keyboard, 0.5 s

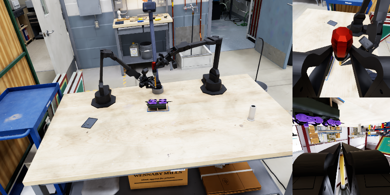R -9 866 1557, 67 21 -71, 73 0 69, 2. L 3 692 1551, -81 56 -15, -17 2 99, 30. Camera 1003, -5 52 85, 100 9 0

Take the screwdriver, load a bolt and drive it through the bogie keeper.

R> x2 L> f8 w1 x10
